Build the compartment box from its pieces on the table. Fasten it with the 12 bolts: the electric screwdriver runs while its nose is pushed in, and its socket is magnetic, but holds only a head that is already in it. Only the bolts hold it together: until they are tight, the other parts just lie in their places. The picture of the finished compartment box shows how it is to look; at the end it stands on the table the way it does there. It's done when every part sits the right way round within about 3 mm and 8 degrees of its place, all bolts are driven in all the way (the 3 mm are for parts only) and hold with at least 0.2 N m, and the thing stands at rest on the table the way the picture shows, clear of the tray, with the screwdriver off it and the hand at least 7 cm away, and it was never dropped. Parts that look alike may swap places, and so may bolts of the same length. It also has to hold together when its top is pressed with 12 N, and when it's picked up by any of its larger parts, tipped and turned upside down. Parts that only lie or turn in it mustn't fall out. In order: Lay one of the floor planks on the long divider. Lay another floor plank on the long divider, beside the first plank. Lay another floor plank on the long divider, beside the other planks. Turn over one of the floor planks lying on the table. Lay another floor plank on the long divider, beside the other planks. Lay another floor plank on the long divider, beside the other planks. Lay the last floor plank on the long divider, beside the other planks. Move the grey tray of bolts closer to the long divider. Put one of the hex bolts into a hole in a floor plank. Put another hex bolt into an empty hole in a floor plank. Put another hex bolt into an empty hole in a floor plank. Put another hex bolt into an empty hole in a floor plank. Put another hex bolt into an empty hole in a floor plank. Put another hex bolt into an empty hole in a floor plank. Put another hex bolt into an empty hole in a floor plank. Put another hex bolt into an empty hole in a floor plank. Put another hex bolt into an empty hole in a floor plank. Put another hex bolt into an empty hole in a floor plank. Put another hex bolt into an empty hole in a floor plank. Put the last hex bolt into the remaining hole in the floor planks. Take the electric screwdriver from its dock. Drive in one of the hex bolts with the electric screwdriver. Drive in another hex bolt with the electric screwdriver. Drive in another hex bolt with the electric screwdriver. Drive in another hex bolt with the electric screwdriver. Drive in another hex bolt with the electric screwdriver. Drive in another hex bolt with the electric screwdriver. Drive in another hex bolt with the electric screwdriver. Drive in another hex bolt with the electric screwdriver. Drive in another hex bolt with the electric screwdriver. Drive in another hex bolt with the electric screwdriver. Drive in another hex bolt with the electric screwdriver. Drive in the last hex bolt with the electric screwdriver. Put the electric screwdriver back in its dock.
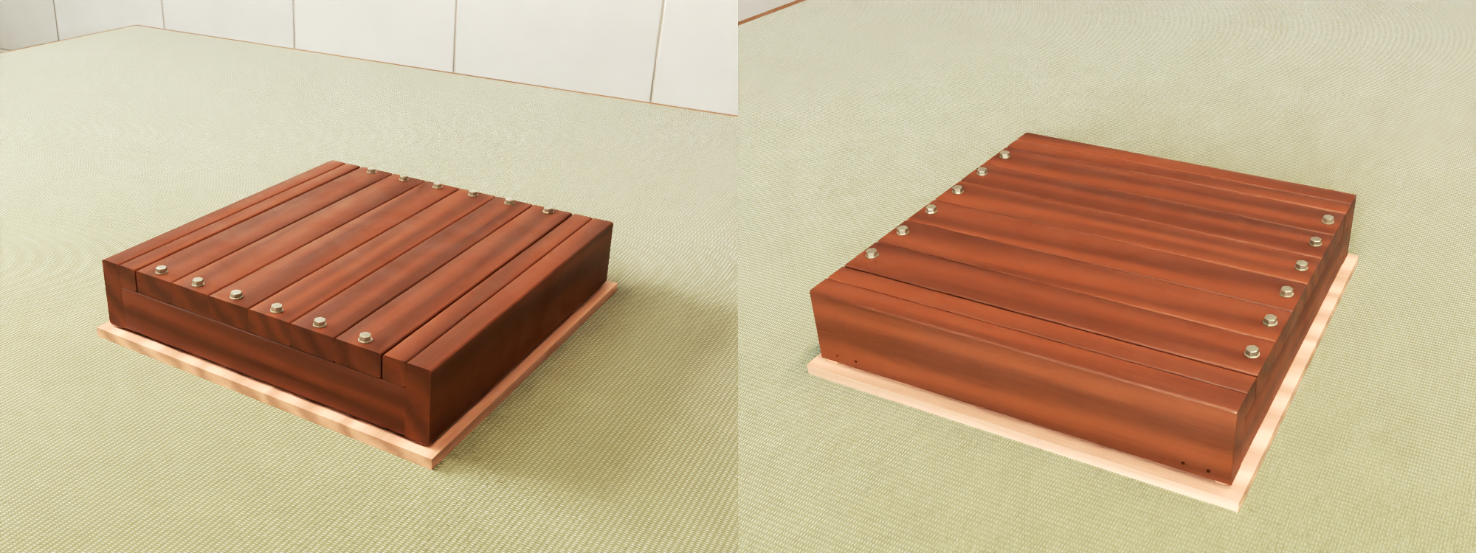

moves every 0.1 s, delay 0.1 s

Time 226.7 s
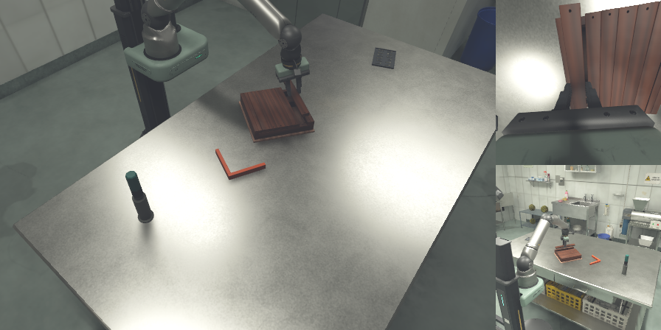C549 R544713524516599504404517477027e467617568

R500508500
hold
hold
hold
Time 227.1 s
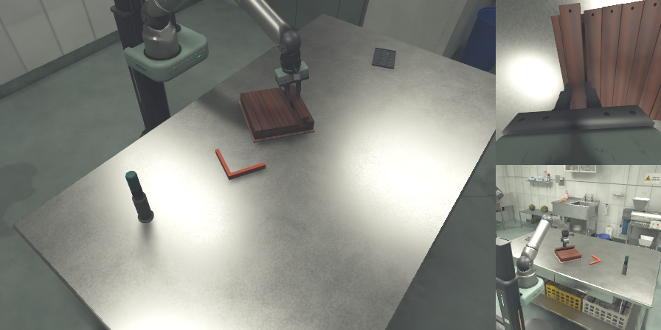C549 R544716524517599504404517477027e468618568

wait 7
R500501500
R500505500
R499508501
R499508501
R499505500
